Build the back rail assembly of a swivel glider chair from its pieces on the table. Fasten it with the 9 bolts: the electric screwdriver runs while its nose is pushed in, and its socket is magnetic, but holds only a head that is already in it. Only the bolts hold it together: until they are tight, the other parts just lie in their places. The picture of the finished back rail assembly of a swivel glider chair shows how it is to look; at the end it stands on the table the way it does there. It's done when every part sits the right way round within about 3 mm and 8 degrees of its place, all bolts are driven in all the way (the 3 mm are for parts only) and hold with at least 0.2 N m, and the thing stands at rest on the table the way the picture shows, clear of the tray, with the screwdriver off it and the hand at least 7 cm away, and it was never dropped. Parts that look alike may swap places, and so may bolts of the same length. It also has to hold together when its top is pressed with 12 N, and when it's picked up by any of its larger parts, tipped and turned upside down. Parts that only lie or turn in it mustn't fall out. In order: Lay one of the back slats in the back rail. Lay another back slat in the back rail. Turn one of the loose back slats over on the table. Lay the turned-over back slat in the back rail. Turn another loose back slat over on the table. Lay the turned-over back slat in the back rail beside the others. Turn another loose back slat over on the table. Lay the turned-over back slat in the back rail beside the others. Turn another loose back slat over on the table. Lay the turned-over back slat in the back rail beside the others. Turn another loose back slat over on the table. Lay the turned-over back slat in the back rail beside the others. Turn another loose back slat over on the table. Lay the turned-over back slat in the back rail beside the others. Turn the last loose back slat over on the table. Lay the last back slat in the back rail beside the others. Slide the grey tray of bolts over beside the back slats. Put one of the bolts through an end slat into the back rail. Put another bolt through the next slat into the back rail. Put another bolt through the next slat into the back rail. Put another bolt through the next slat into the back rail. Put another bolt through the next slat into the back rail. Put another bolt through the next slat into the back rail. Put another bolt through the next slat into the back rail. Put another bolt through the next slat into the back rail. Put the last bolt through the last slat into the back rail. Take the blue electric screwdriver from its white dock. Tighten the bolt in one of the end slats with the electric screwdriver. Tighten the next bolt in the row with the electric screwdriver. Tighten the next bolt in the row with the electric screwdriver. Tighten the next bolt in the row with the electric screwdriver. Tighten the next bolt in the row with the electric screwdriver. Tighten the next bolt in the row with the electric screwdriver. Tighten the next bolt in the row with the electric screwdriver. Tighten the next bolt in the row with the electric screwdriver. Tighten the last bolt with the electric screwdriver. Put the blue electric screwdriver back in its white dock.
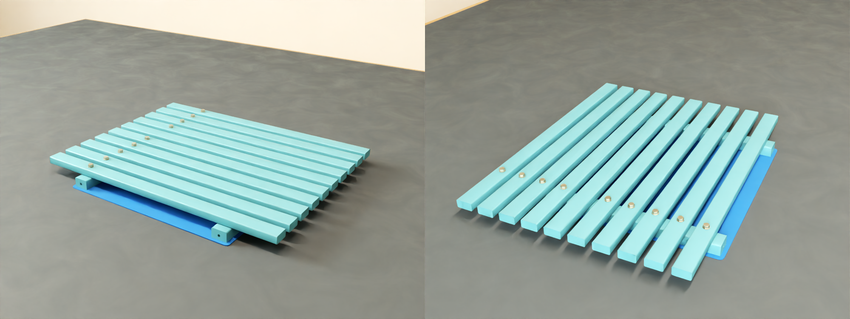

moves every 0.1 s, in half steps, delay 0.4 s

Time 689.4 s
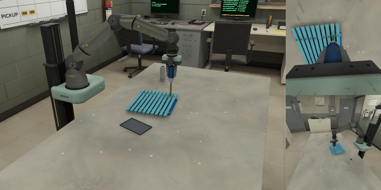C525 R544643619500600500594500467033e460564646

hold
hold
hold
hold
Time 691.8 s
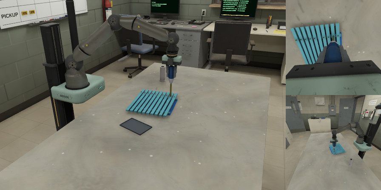C525 R544644619500600500594500467033e460564646

hold
hold
hold
hold
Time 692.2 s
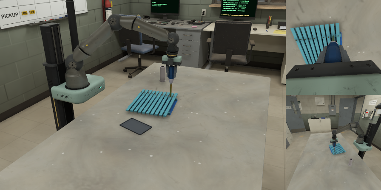C525 R544644619500600500594500467033e460564646

hold
hold
hold
Re497498485
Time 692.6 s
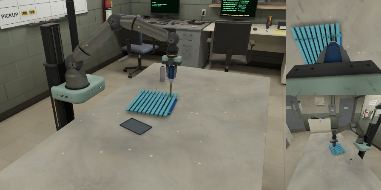C525 R544644619500600500594500467033e460564646

hold
R500512500
hold
hold
hold
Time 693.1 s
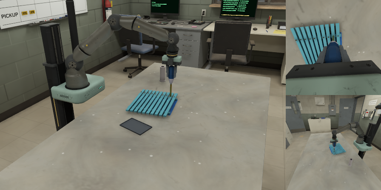C525 R544644619500600500594500467033e460564645

hold
hold
R500506500
R500496500
R501486502
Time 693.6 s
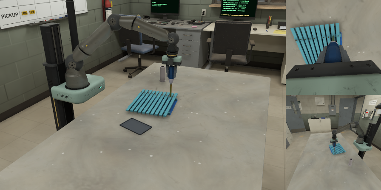C525 R544644619500600500594500467033e460564644

R499476503
R491468504
R476472507
R471490507
R477502508
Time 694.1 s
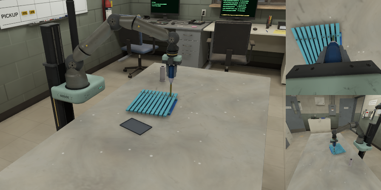C525 R544643619499600500594501467033e460564644

R486506505
R494502502
hold
hold
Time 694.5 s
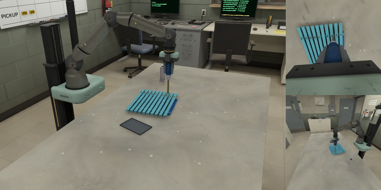C525 R539639621500600501594500467033e455559645

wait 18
R500500500
R499504498
R499508498
R500506500
R500506500
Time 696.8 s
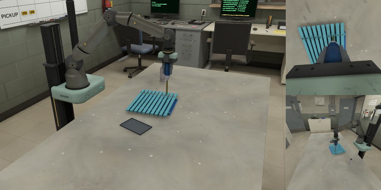C525 R538640621500600501594500467033e454558646

R500506500
R500506500
R502510499
hold
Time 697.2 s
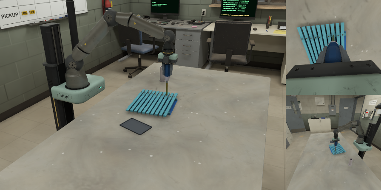C525 R538641621500600501594501467033e454558646

hold
R500504500
R501500502
R500500500
